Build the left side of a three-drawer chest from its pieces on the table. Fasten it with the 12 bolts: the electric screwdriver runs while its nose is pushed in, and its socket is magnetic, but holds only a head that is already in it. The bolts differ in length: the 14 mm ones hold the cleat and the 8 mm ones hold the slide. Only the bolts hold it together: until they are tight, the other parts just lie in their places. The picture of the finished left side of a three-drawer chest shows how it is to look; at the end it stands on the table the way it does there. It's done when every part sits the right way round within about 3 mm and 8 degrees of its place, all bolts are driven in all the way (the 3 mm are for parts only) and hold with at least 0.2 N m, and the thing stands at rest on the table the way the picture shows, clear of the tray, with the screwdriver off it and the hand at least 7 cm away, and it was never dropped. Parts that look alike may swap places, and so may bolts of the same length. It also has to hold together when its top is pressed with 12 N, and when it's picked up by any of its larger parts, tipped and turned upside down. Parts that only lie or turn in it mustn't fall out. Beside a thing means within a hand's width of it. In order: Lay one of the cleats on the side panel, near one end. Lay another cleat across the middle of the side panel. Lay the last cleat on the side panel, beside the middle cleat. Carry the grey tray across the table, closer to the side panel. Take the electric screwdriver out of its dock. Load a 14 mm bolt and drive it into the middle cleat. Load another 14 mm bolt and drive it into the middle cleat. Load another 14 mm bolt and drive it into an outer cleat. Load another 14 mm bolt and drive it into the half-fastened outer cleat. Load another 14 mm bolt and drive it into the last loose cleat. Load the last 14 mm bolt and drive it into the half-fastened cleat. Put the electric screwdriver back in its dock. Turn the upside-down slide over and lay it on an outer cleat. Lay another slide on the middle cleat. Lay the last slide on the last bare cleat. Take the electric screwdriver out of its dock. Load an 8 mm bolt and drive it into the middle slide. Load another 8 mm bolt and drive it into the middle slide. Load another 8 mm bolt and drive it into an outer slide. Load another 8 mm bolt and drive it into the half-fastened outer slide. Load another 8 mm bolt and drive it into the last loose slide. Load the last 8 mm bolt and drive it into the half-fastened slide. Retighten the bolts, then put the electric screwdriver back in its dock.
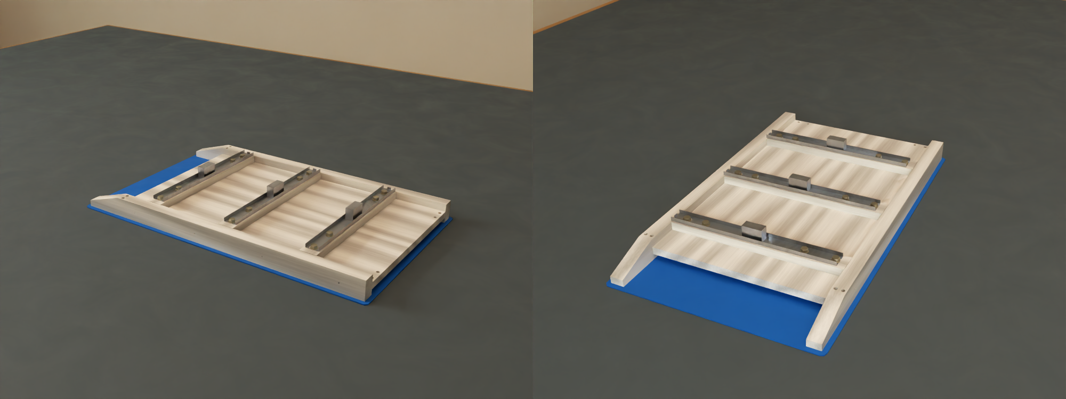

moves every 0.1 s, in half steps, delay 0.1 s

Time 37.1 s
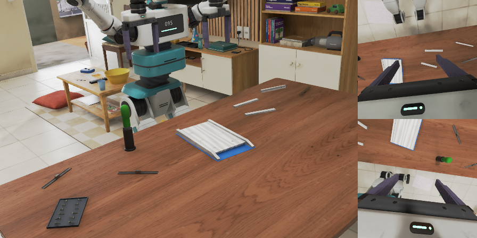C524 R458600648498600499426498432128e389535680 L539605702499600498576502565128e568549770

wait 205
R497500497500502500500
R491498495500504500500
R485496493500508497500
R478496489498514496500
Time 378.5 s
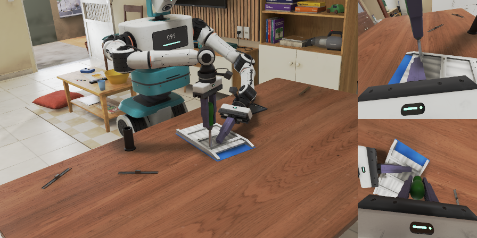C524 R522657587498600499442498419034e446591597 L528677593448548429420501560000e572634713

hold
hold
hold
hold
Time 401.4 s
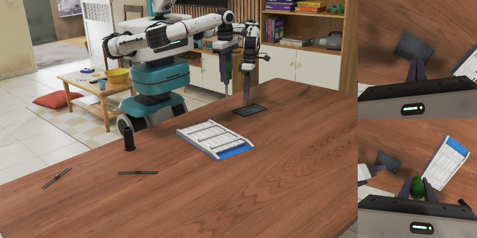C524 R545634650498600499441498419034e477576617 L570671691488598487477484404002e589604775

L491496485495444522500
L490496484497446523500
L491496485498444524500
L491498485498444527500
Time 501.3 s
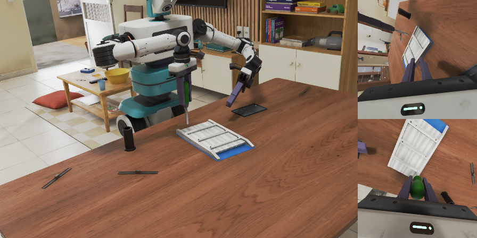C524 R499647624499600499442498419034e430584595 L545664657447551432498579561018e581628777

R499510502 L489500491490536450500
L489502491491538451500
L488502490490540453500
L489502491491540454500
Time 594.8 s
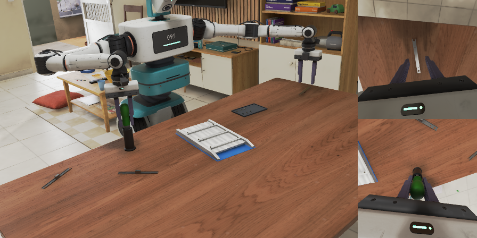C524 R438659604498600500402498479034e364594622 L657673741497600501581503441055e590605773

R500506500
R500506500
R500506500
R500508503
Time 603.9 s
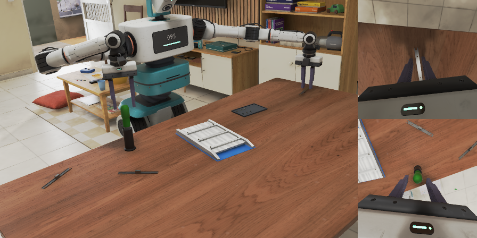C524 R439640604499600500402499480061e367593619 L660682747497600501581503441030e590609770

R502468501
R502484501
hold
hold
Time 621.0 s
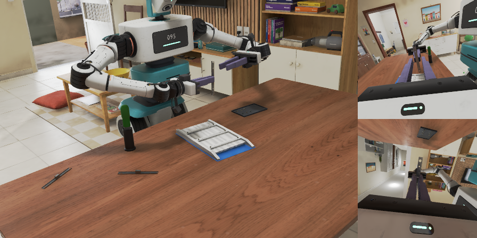C524 R528631642575507566434502575007e405603597 L543621658426511434434507575030e583625773

R512550451471502541500 L550546546509508442500e511448522
R512558445466502547500e555398496 L551548548510512441500
R511562439465504552500 L551548545510514444500
R511556434462504552500 L551544545510516444500
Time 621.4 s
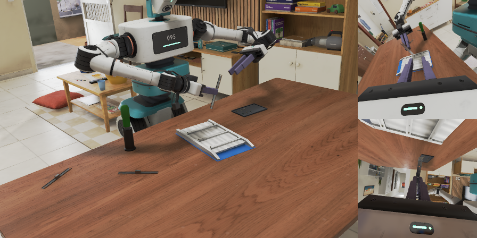C524 R529641632569538561434498575007e413587595 L553630667432541440445526580030e585615779

R508558434462504552500e587424515 L550546549512520445500
R507556435462504552500e588448516 L552546550513522446500
R505556434462506549500e593464522 L553544549515524447500
R505556431462506549500e596482525 L553542549518526450500
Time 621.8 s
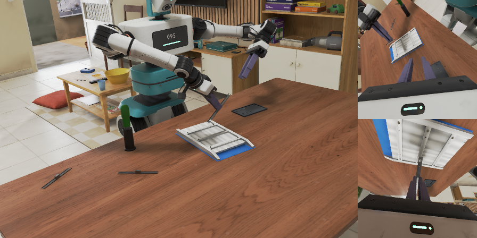C524 R531654615544580540439494579007e431569598 L565641679451575455475537589030e586609779

R506552433462506549500e600502526 L553540549520528451500
R507550435462506546500e604518529 L553540549521530453500e508488484
R505550447465504539500e589534527 L552540550524530455500
R503550459473504532500e572546520 L553536549526530456500
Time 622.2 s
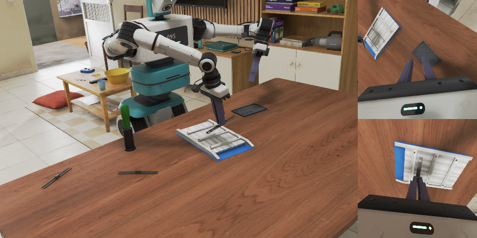C524 R531663602516597516444495583007e453569604 L576649688471592474504529596030e588607777

R502552476483502520500e548550511 L548530542525528464500
R500554490492500509500 L539522535520522473500
R500544500497500503500e510534498 L526516524514516480500
R502528501 L516508516509510486500
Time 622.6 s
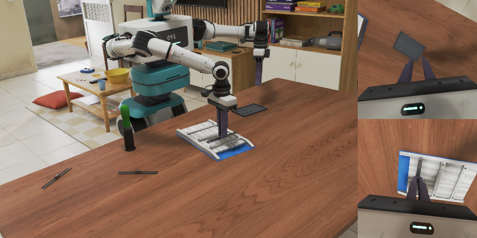C524 R532675595499600502446498584007e464579607 L587656698496600495530506595030e589608773

R499516502 L506504508
L502502501
hold
hold
hold
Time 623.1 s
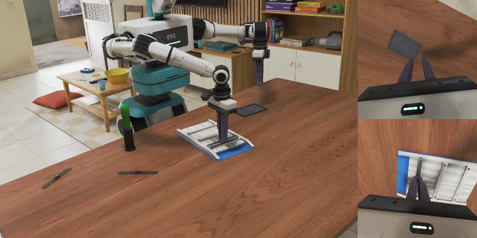C524 R532677595500600502446498584007e465582606 L588657700500600498533502594030e589607773

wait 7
R503502500
R504506501
R503508503
R502506501
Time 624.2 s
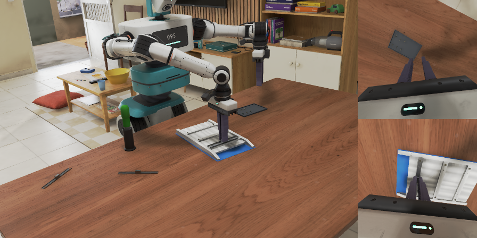C524 R532678595499600502446498584007e465582606 L588657700500600498533502594030e589607773

R500504500
R500504500
R503504500
R505502497
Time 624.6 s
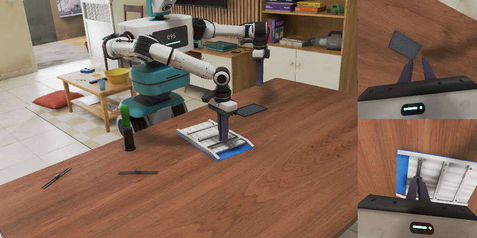C524 R533679595499600502446498584007e466583607 L588656700500600498533502594030e589607773

hold
R504502501
R505502504
R503502505
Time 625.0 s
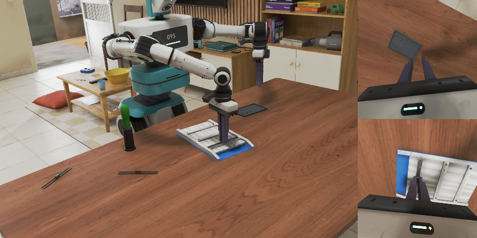C524 R533679595499600502446497584007e466584607 L588656700500600498533502594030e589607773

R501502506
R499502504
R497502503501500498500
R497502500
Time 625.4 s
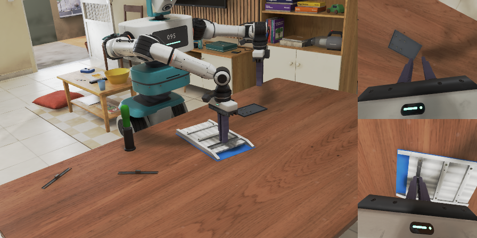C524 R533679595499600501446499584007e466583607 L588657700500600498533502594030e589607773

hold
R502502501
hold
hold
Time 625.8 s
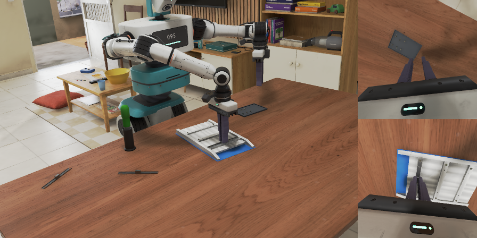C524 R533679595499600502446498584007e466583607 L588656700500600498533502594030e589607773

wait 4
R503504500
R505506497
R507506498
R510506500
R507506504
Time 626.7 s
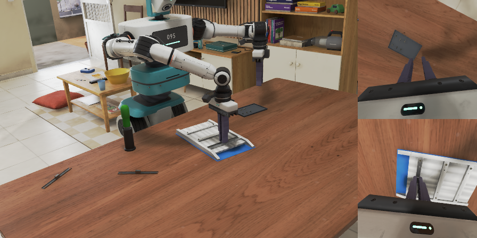C524 R533679595499600502446498584007e466584607 L588656700500600498533502594030e589607773

R505506507
R502506507
R499506504
R499506502
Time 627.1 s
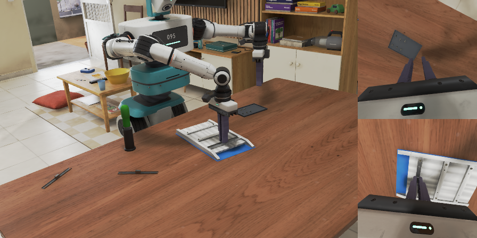C524 R533679595499600501446499584007e466583607 L588656700500600498533502594030e589607773

R498506499
R500506497
R501506496
R504506495
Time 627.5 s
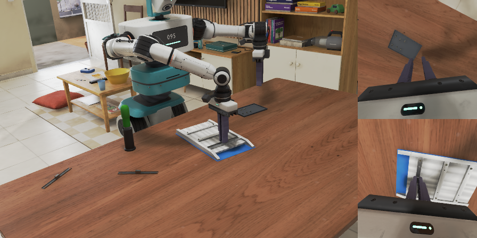C524 R533679595499600502446498584007e466583607 L588656700500600498533502594030e589607773

R505506497
R506506499
R506506502
R505506504
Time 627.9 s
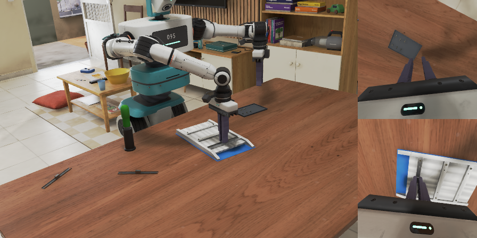C524 R533679595499600502446498584007e466584607 L588656700500600498533502594030e589607773

R501506506
hold
R499506504
R499506502
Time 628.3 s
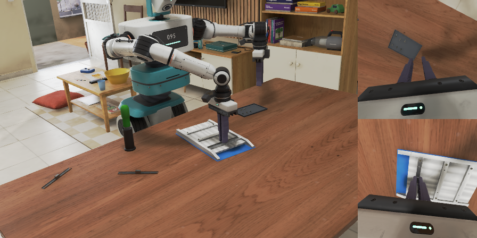C524 R533679595500600501446499584007e466583607 L588656700500600498533502594030e589607773

R498506499
hold
R501506498
R503506500
R504506501
hold
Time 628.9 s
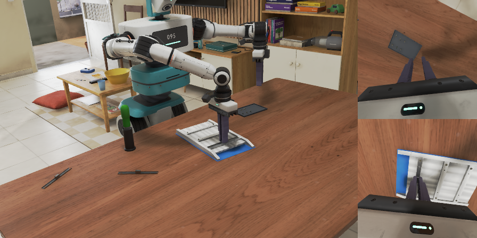C524 R533679595499600502446498584007e466584607 L588656700500600498533502594030e589607773

R502506501
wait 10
R502504501
R502502501500500500517
hold
hold
hold
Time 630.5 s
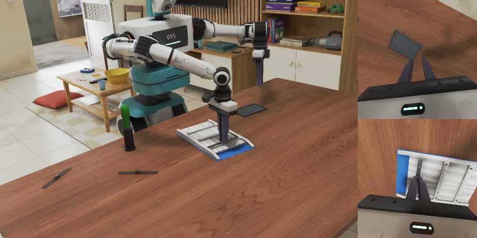C524 R533679595499600502446498584017e466583607 L588656700500600498533502594030e589607773

hold
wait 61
R500496500
R500486500
R496470499
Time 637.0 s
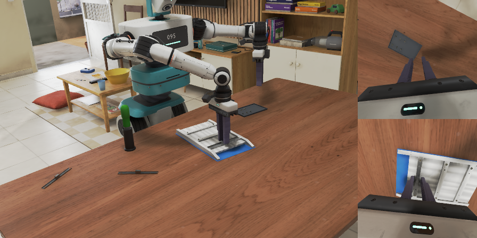C524 R533679596499600502446498584024e466583607 L588657700500600498533502594030e589607773

R491452495
R472452487500506500504
R443468471500512500500
R421488461500516500508
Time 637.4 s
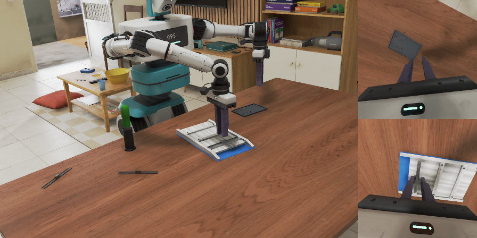C524 R530671594500600501448499585024e461578605 L588657700500600498533502594030e589607773

R416500457502518501500e422496469
R418504458502518501503
R418506455502518501500
R418506455500518500504e423508483
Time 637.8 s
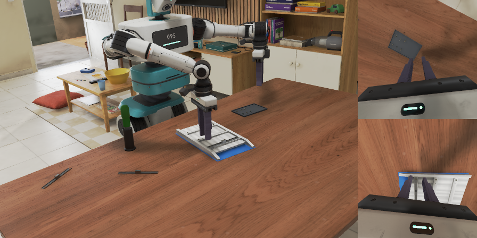C524 R512669585500600502459499591035e445575599 L588656700500600498533502594030e589607773

R416506457500518500500e419518485
R415504458502520501504e419522488
R415502458500518503500
R415504458499518502503
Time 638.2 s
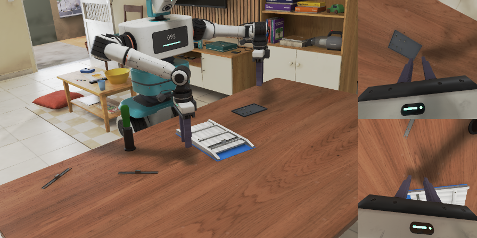C524 R493670576501600502473498596043e427578595 L588656700500600498533502594030e589607773

R415504458500518500500
R414504460500518500504e428524505
R414506457499518502500
R415506458500518503503
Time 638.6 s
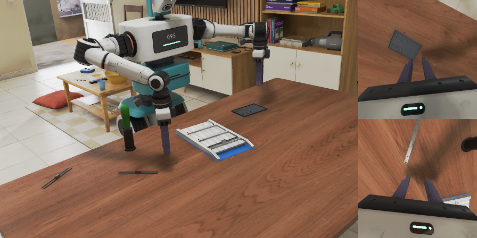C524 R475671567501600501486499599050e410582596 L588657700500600498533502594030e589607773

R416504457502518501500
R422504459500518500500
R431504467499514502500
R449500476499510502503
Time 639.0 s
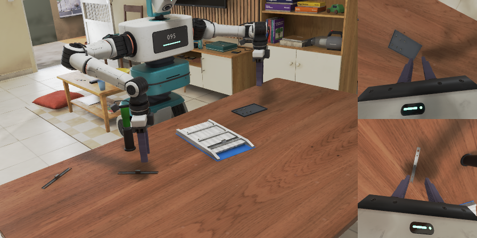C524 R456672558501600502500498600053e398585599 L588656700500600498533502594030e589607773

R470500486500506500500
R486500491500504500500
hold
R500500500
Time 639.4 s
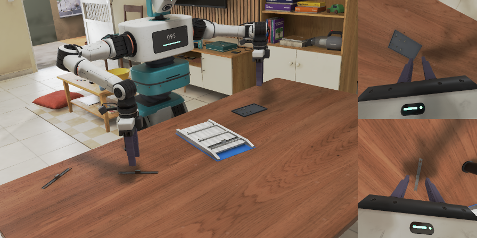C524 R449672555501600502505498600056e394586601 L588656700500600498533502594030e589607773

R500500500
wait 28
R500500500500500500493
R502504501
R503512503500500500477
R505526504
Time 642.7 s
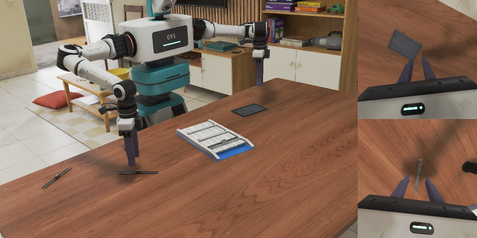C524 R448673554501600502506498600056e394586600 L588656700500600498533502594030e589607773

R507538504500502500478
R506540502
R503532503
R503524503
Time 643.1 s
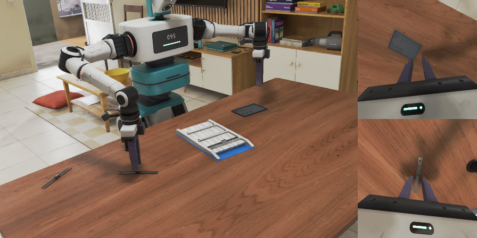C524 R450680555501600502507498600030e396588599 L588657700500600498533502594030e589607773

R502518501
R500512500
hold
hold
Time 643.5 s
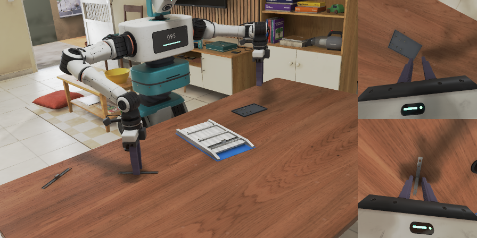C524 R450684556501600502507498600030e397589599 L588657700500600498533502594030e589607773

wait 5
R500500500500500500470
hold
hold
hold
hold
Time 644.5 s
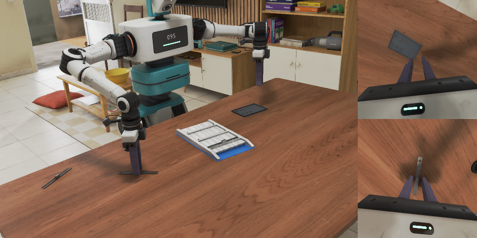C524 R450684556501600501507498600024e397589599 L588656700500600498533502594030e589607773

hold
hold
hold
hold
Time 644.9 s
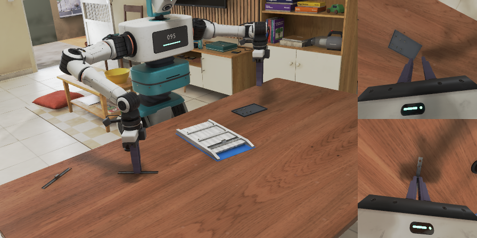C524 R450684556501600502507498600007e397589599 L588656700500600498533502594030e589607773

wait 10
R500494500
R500486500
R503470500
R506452502
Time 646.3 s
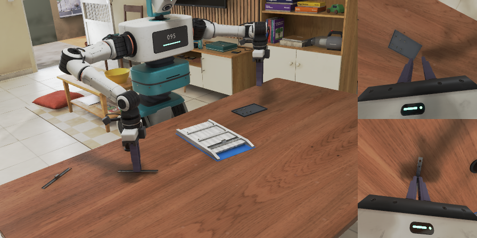C524 R450682556501600502507498600007e397589599 L588657700500600498533502594030e589607773

R520448517500494500500
R543458536500488500500
R562472551500484503500
R571484559502482501500e537482489
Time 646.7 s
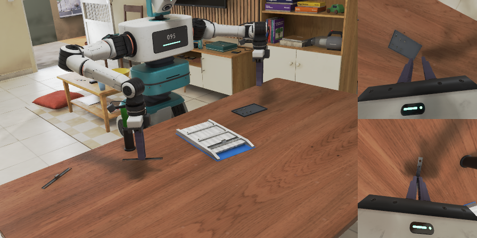C524 R457672561501600501501499600007e396586600 L588656700500600498533502594030e589607773

R574492561501482498500
R573494563500482500500
R573496563500480500500
R573498563501480498500
